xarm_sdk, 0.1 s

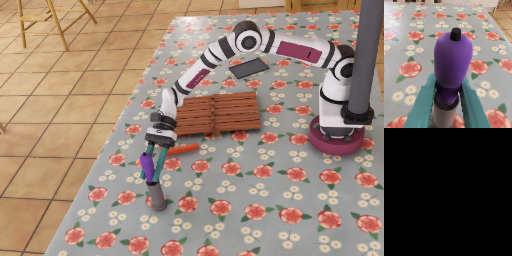R 520 344 136, 15 85 -51, 98 -18 0, 29. Camera 111 1071 959, 26 -73 -64, -97 -22 -14
arm.set_servo_cartesian([520.0, 343.8, 135.6, -179.6, -59.3, 79.5])
arm.set_gripper_position(311)

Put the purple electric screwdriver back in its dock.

arm.set_servo_cartesian([519.8, 343.5, 133.2, -179.8, -59.2, 79.6])
arm.set_gripper_position(209)
